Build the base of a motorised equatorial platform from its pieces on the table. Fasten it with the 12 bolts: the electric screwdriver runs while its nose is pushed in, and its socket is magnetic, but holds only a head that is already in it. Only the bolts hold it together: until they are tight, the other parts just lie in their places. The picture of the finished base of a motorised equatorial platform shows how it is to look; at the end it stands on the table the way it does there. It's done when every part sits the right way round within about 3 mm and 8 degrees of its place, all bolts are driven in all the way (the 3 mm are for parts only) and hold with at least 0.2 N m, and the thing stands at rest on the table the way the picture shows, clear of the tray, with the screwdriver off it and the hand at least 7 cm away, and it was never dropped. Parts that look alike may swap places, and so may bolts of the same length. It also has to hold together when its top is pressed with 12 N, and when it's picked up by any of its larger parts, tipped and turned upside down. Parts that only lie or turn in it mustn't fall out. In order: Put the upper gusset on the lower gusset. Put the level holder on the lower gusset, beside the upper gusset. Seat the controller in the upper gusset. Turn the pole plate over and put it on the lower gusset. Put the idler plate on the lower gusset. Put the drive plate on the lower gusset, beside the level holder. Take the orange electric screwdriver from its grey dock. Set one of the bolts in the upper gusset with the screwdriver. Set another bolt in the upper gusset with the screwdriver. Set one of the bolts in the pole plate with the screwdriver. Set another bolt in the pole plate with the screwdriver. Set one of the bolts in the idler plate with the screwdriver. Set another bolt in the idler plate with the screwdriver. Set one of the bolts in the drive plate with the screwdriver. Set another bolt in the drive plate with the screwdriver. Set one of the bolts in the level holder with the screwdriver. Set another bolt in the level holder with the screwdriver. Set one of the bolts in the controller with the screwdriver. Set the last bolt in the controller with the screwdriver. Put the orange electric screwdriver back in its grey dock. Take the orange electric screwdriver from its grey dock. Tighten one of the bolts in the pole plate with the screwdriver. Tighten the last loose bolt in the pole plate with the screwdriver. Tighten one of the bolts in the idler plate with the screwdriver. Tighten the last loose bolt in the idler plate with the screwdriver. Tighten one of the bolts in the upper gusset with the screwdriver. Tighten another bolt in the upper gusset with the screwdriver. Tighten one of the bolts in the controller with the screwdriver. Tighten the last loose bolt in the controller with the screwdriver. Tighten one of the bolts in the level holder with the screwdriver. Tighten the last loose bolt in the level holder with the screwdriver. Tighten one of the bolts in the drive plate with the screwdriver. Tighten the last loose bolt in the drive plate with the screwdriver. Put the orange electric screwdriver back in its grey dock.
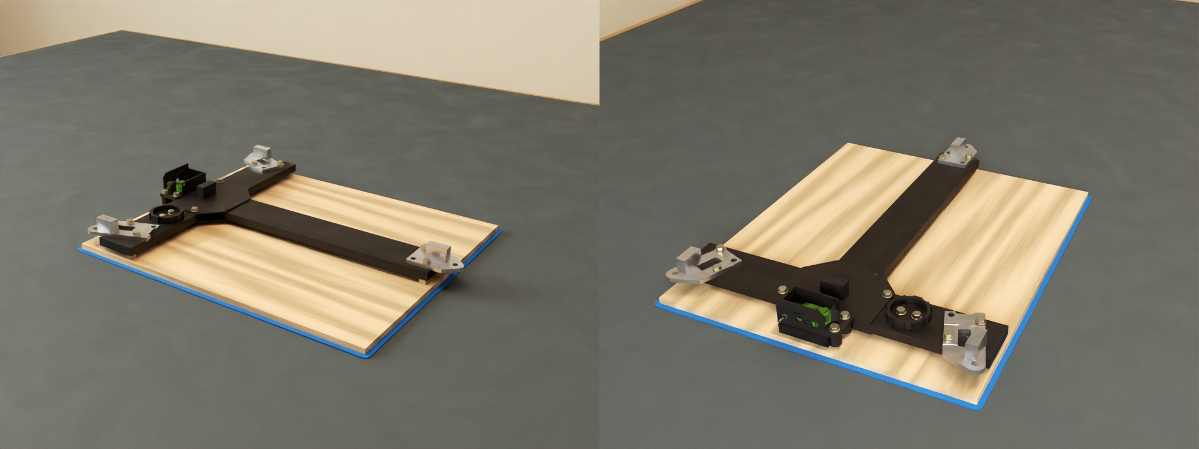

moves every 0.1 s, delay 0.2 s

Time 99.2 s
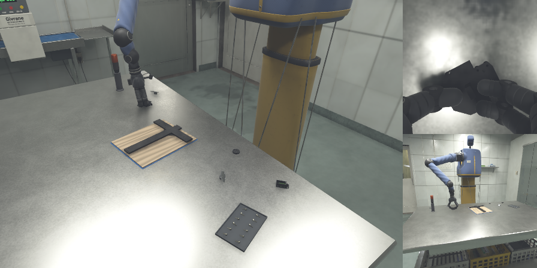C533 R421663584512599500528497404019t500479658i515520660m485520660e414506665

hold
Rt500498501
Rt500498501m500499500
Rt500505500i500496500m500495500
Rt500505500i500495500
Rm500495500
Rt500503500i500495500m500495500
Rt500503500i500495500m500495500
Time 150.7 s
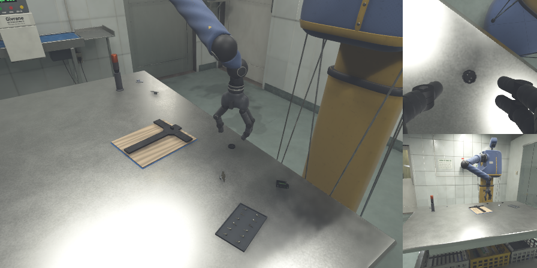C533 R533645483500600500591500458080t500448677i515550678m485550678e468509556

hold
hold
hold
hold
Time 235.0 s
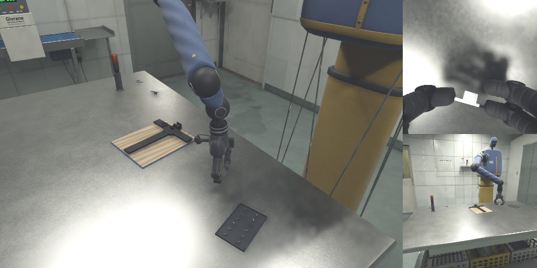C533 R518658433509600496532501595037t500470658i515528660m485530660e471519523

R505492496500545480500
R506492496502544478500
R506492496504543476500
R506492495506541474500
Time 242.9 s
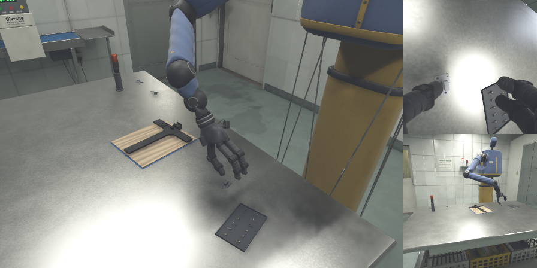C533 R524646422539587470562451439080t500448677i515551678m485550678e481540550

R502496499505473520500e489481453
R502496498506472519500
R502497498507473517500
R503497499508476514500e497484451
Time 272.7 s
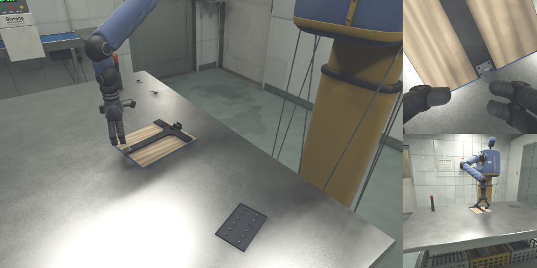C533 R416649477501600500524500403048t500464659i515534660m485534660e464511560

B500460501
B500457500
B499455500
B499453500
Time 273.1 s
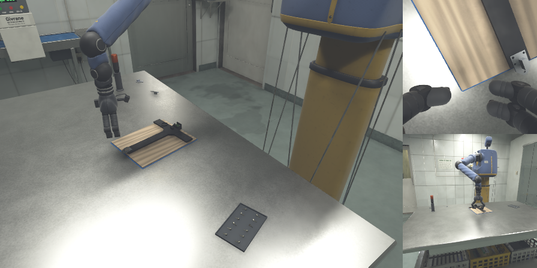C533 R407649490501600500524500403048t500464659i515534660m485534660e455511572

B500453500
B500454500
B500454500
B500456500
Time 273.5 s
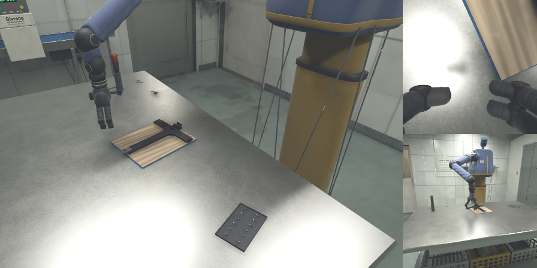C533 R394649510501600500524500403048t500464659i515534660m485534660e441511593

B500458500
B500461500
B500464500
B500469500
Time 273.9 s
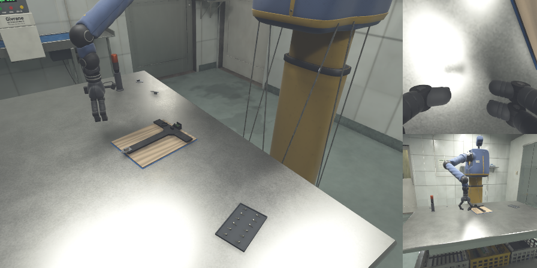C533 R385649523502600500524500403048t500464659i515534660m485534660e433511605

B500473500
B500477500
B500483501
B500489500
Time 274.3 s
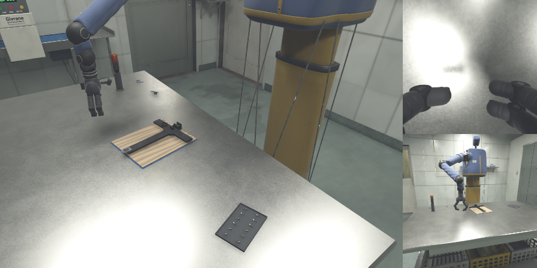C533 R378649534502600500524500403048t500464659i515534660m485534660e425511617

B500495500
hold
hold
hold
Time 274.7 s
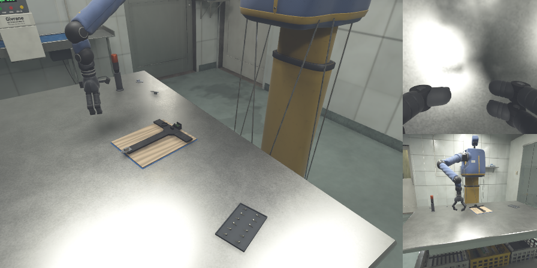C533 R375649537502600500524500403048t500464659i515534660m485534660e422511621

hold
hold
hold
hold
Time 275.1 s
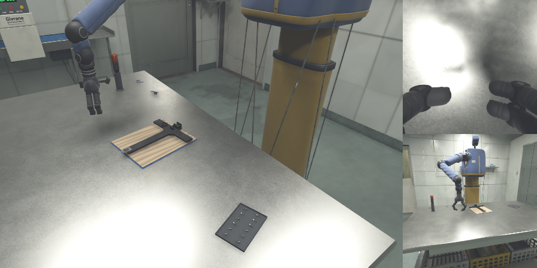C533 R375649537501600500524500403048t500464659i515534660m485534660e422511621

hold
hold
hold
hold
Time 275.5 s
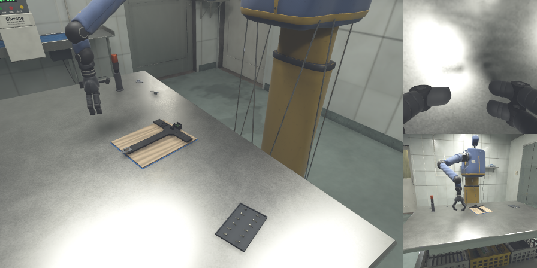C533 R375649537501600500524500403048t500464659i515534660m485534660e422511621

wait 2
R502497501t500498505i500507510m500507510
R502496502t500491514i500514517m500514517
R504494505t500485517i500511514m500511514
R508492511
R511491520i500504503m500504503
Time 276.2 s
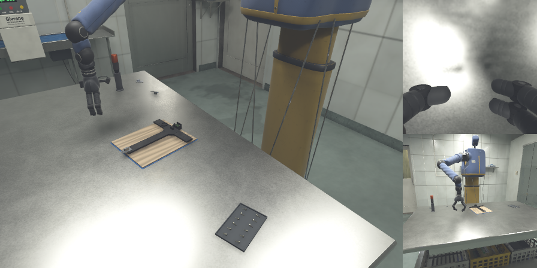C533 R376648537501600500524500403058t500461665i515542670m485542670e422511621

R516492529t500498501
R520494537t500500499
R521496543
R521498547e509492543
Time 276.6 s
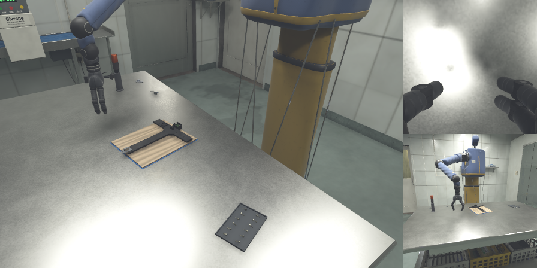C533 R380645546501600500524500403079t500448677i515550678m485550678e423508632

R521498547
R519497547
R518499548
R516500548
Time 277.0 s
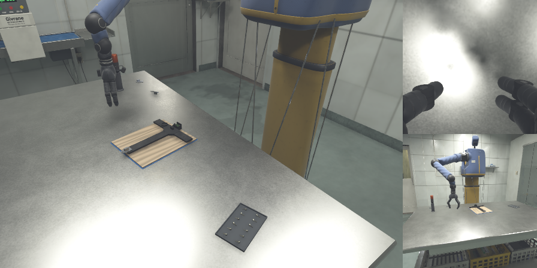C533 R389645566501600500524500403080t500449677i515551678m485551678e427505652

R514500547
R513499547500500500500
R513498548e517487535
R513499549
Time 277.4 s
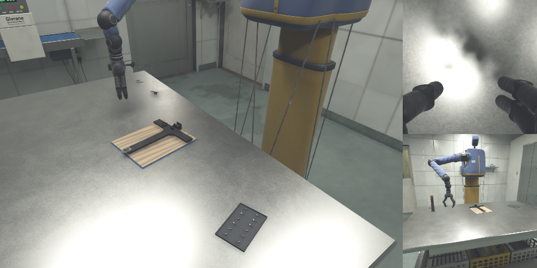C533 R395645587501600500524500403080t500449676i515551678m485551678e434501671

R512499549
R511498549
R507497549
R505499549
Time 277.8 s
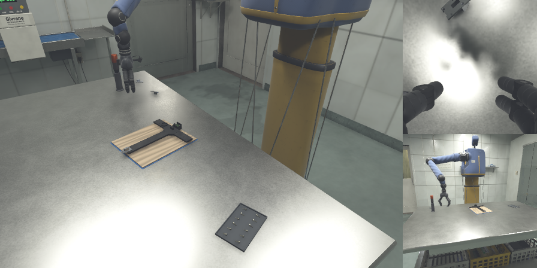C533 R401645611501600500525500403080t500449676i515551678m485551678e445494690

R504499549
R502498550
R501498550
R499498550
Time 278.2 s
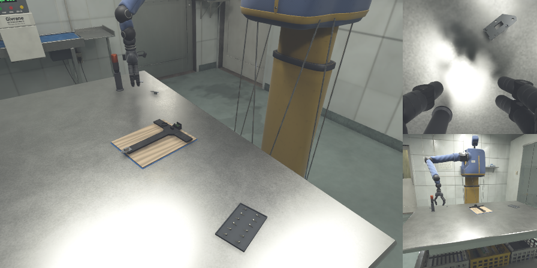C533 R403645633501600500524500403080t500449676i515551678m485551678e454488702

R498498551
R497498547
R496498539
R497498531
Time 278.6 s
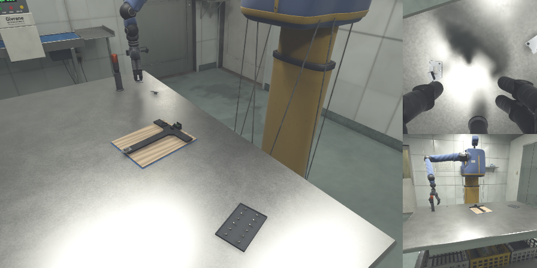C533 R402645652501600500525500403080t500449676i515551678m485551678e460484708

R498498519
R499498510
R500498504
hold
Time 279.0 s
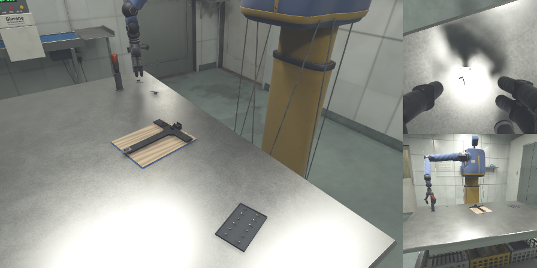C533 R400645666501600500525500403080t500449676i515551678m485551678e463481712

hold
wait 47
R501499500t500506497i500494498m500494498
R500501500500501501500t500511490i500488489m500488489
R499504501500503501500t500512486i500488487m500488487
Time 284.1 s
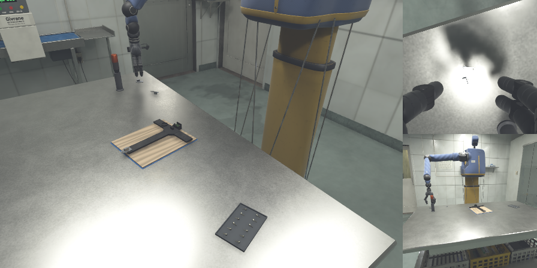C533 R400645667501600500524500403079t500449676i515551678m485551678e464481712

R497509502500505500500t500512485i500488485m500488485
R495513502500506500500t500509491i500489491m500489491
R494517501499508501500i500496495m500496495e489511488
R494519502499509501500i500498499m500498499
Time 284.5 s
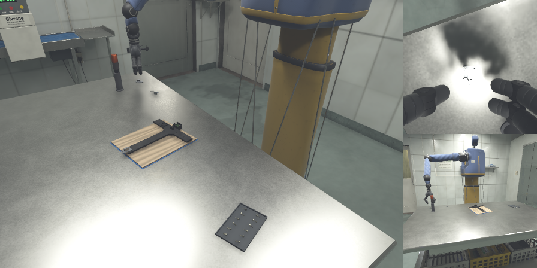C533 R399648668501600500520500402051t500462663i515536665m485536665e463483711

R495516502500509501500t500502500i500497500m500497500
R499513501500507501500t500500502i500499500m500499500
R500508502500505501500t500495504i500496499m500496499
R501505501500503500500t500502500i500499500m500499500
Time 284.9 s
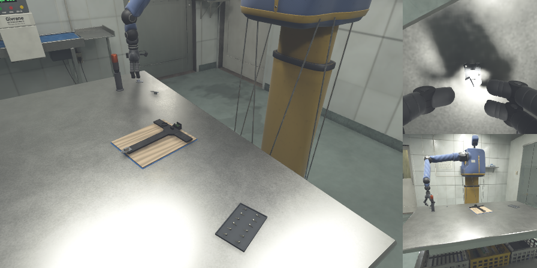C533 R396656669500600499508499400039t500469658i515531660m485530660e459487707

Rt500503498
hold
R501498499500500501500
hold
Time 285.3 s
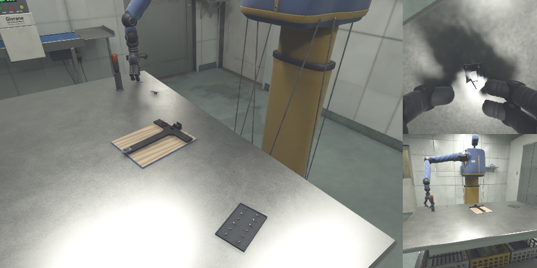C533 R395659669500600499502499400036t500470659i515528660m485528660e458489706

R501498500
hold
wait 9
R501499499500499500500t500507500i500491500m500492500
R501501499501498500500t500500499i500499500m500499500
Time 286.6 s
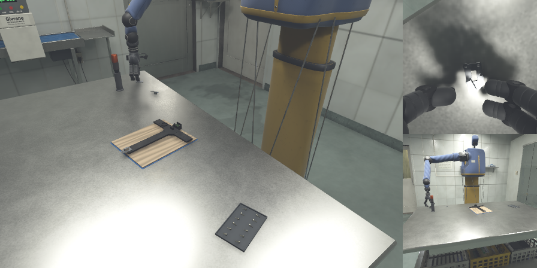C533 R395659669500600499502499400035t500470659i515528660m485528660e458489706

R502502499t500501499i500498499m500498499
R502503499t500503498i500498498m500497498
R501503499t500505499i500496499
R501502499i500496499
